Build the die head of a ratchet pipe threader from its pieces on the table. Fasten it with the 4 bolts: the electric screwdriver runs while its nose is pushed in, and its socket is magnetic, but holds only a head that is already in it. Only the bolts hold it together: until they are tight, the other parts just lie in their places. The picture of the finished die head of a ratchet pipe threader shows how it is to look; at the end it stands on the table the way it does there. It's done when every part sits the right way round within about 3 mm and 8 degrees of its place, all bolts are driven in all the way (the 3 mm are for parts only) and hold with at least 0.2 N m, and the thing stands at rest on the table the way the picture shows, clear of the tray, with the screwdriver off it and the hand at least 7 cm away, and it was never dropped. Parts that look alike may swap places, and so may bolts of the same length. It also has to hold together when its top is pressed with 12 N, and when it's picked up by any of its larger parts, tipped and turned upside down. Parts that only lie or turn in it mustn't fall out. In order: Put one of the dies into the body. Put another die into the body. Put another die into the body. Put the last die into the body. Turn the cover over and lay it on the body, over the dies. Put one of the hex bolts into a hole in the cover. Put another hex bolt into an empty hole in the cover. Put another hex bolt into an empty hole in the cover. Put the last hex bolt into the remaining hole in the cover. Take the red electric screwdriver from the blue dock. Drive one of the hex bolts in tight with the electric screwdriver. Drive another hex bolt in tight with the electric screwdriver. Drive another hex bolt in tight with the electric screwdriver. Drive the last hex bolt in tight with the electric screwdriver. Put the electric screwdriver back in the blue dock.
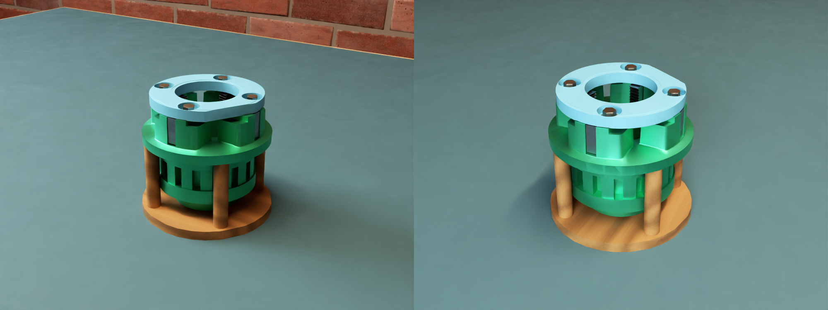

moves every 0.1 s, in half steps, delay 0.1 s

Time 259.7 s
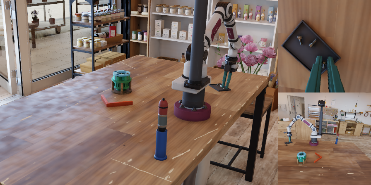C519 R626660747491599505585511448011

R489458504502496502500
R480450506501490504500
R461446510503482505500
R442446514507472508500
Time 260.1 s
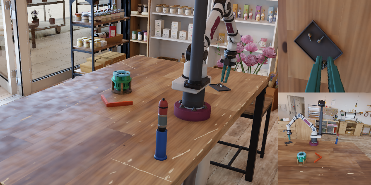C519 R623650748489599506587512453011

R424450518508462510500
R414454520510456512500
R406460521511452515500
R401464522513450517500
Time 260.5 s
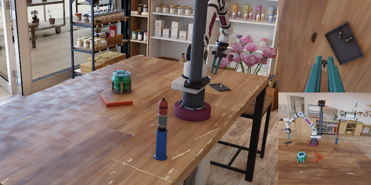C519 R606640752481598508596520480011

R398466517515450517500
R397466511515450517500
R396466508515450517500
R390468507517448518500
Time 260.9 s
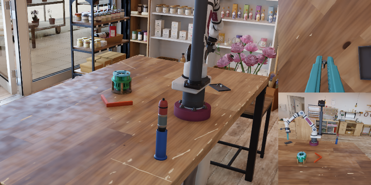C519 R585632755468594509594530518011

R389468505516448520500
R391472503516448520500
R392476499518448522500
R391478495520450523500
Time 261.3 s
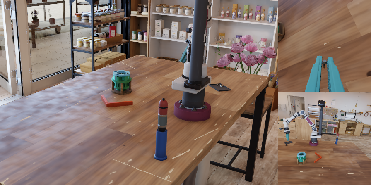C519 R562626756454589505575536555011

R388484488519450525500
R387490484519450525500
R385492481519450525500
R388492480519452527500
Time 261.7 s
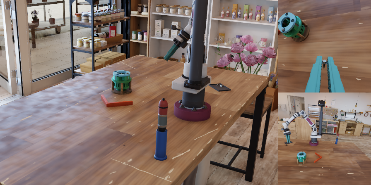C519 R538623753440580497544536582011

R392494479518452529500
R394496477518454529500
R395496475518456530500
R391496472520458531500
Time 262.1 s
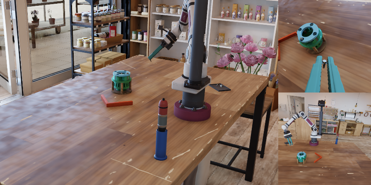C519 R515622748429569484506528596011

R394502469520460533500
R401510466520462533500
R415518467516468530500
R431522469513474525500
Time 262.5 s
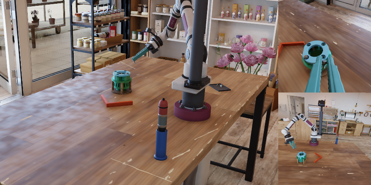C519 R493623742422555471473512596011

R452524475510482519500
R468526485508488512500
R485524493
R495518495502498502500
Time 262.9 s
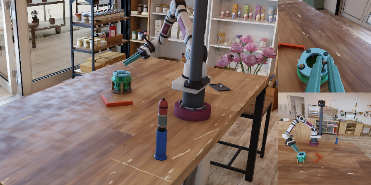C519 R484628737420548464460502592011

R500510498
R500504500
hold
hold
hold
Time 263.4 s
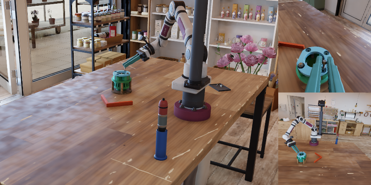C519 R484630737420548464460501592011

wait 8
R500502500500498500500
R500506498500496502500
R500510498501492506500
R500510498
R500512498500496502500
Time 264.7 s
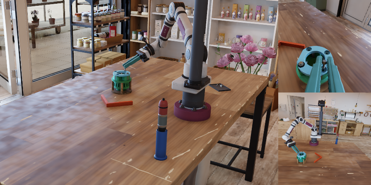C519 R484631737420546462457501590011

R500510498
R500508500
R502506500
hold
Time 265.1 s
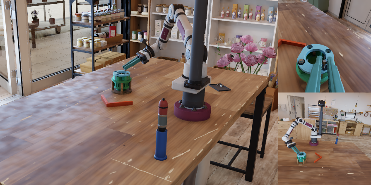C519 R484633736420545460456500590011

R500502498
hold
R498502498
R498502500500500502500
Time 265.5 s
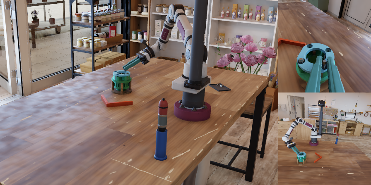C519 R484633736420545461456500590011

R498502500497500505500
R500502498496500509500
R500502498493500513500
R500502498490500518500
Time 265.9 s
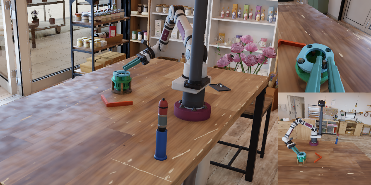C519 R484634736418542460456500590011

R502504498489500520500
R502504498490500518500
R502504498492500517500
R502504498493500513500
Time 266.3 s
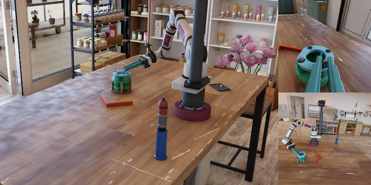C519 R485634737414528458456500590011

R502504498494498509500
hold
hold
R500502498
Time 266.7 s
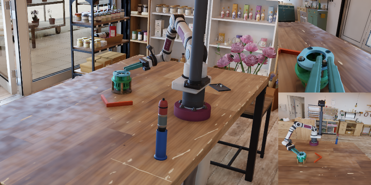C519 R485634737412520457456500590011

R500502498500500500500
hold
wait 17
R500500498500500500515
R500500498500500500508
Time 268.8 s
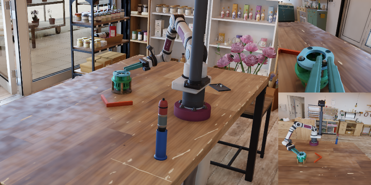C519 R485635737412520457456500590011

hold
hold
hold
hold
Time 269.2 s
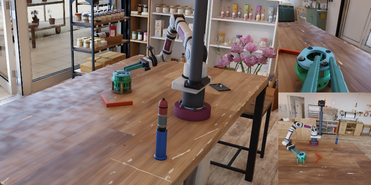C519 R485635737412520457456499590019

hold
hold
hold
hold
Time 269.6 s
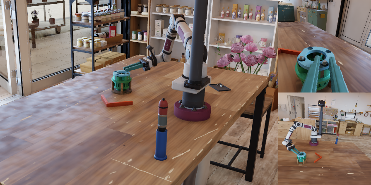C519 R485635737412520457456500590019

hold
hold
hold
hold
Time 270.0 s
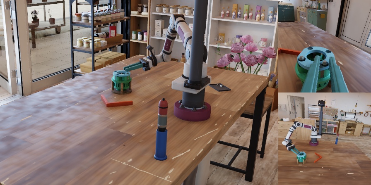C519 R485635737412520457456500590019

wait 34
R500494500
R500488500
R500480500
R502472502498500498500
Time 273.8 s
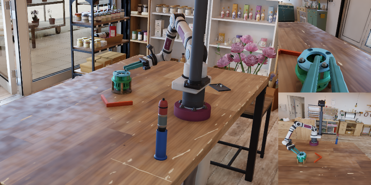C519 R485633737412520457456499590019

R511466504495502493500
R525464509494504489500
R543470519490508481500
R561480530485512474500
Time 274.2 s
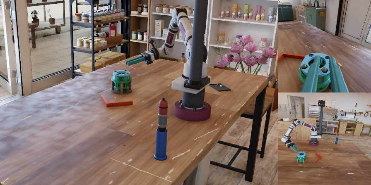C519 R489626738412525459459505591019

R576490537481518465500
R587498541476524460504
R595508543474530458500
R597514541476532458500
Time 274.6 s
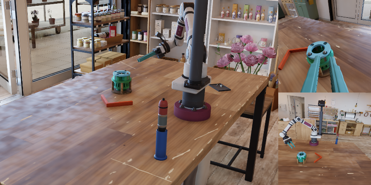C519 R506624746415541467477528593021

R600516538476534458497
R604516531476536458500
R605518527476538458500
R606522523476540460500
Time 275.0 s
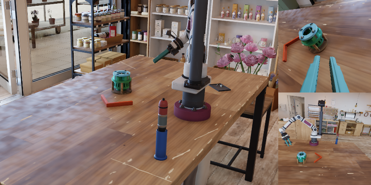C519 R528627753423561479512547588020

R608520523477542462500
R609518524479544463500
R609520524479544463500
R608524521481546465505
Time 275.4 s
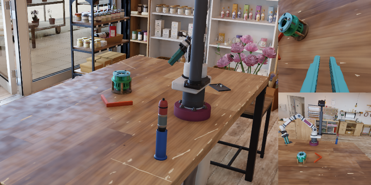C519 R550631758437577489551552569020

R610526520483548466500
R613528518482550468500
R611528516482550470497
R610526513484550470500
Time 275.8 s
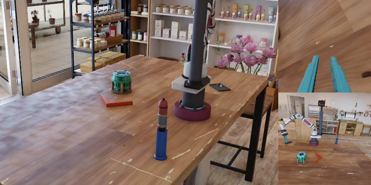C519 R574636762453588497581544538025

R608528511486550470500
R609530509488550471500
R609534507490552471500
R609536507491550474500
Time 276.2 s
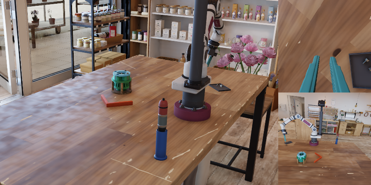C519 R597642764471596501596529501022

R598536503494544478500
R582534499496538481500
R558532496498530483500
R537528498498520489500
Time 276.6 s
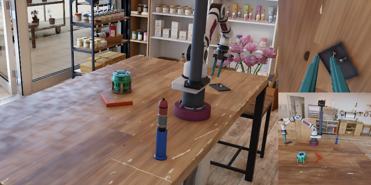C519 R616650764485599503594515470022

R521520498499510494500
R508514500
hold
hold
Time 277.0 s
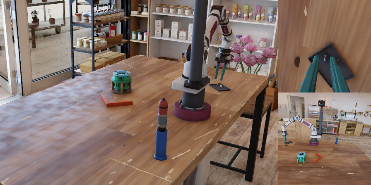C519 R619654764489599503593511464022

hold
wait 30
R500502500
R500506500
R500512500500500500495
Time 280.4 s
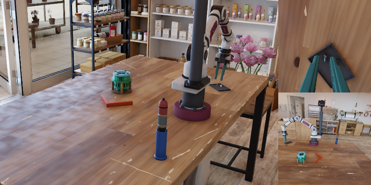C519 R619654764489599503593511464022

R500520502
R502526502
R502526502
R499522504
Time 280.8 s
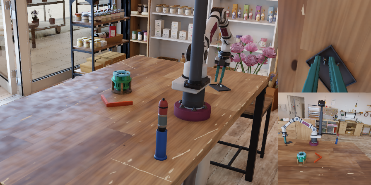C519 R619658764489599503593511464017

R498516502
R500510500
R500504500
hold
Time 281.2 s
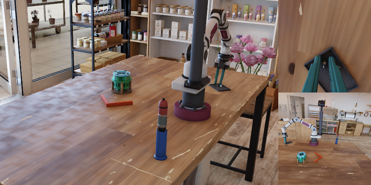C519 R619661765489599503593511464017

R500500500500498500500
hold
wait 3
R500500498500500500483
hold
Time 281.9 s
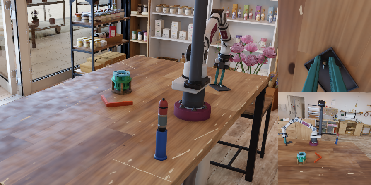C519 R619661765489599503593511465017

hold
hold
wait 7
R500496500
R500490500
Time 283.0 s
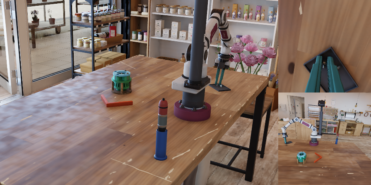C519 R619661765489599503593511465011

R500480500
R500472498
R494462499502496500500
R483454502502492502500
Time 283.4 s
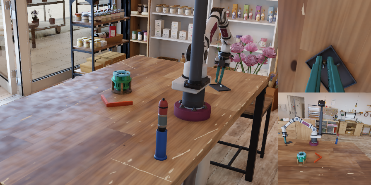C519 R619658764489599503593511465011

R464452505503486507500
R448452505504478509500
R427452505506470511500
R409452505507464514500
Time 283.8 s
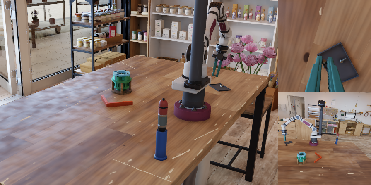C519 R612647765486599505596515475011

R399458505509460516500
R395462502511458517500
R396466500512458519500
R398470500512456519500
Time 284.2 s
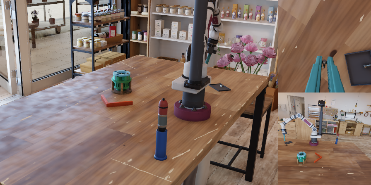C519 R592638766475597506597524504011

R398472498512456519500
R395472494514456519500
R394472489514456519500
R394474487514456519500
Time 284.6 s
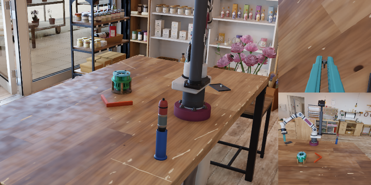C519 R570632765462592506587534537011

R395476485514458521500
R395478484516458522500
R394480479516456522500
R394482477516456522500
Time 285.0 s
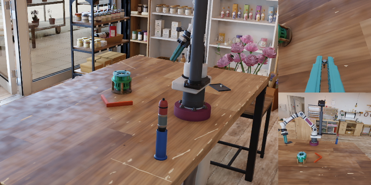C519 R548627762449586501566538565011

R393484475518458522500
R393486473517458524500
R394490469517460524500
R395494465517460526500
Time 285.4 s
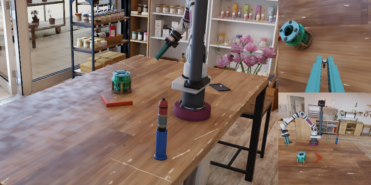C519 R526623757437578494536536586011

R397496464517460526500
R400498462517462526500
R401502458517464526500
R401506454517464526500
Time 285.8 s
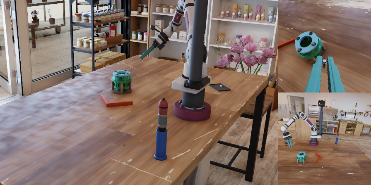C519 R504622749428567483504528596011

R406508453516464528500
R410508454516468528500
R421514458515472526500
R435522461512478521500
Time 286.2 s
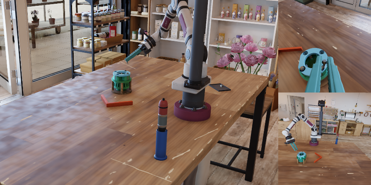C519 R484623740422556472475514596011

R451526469509484516500
R465524480506490511500
R480520489503494507500
R493516496502498502500
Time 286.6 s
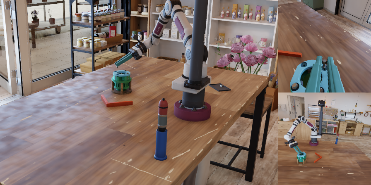C519 R473628733420548465461503592011

R498510500
hold
hold
hold
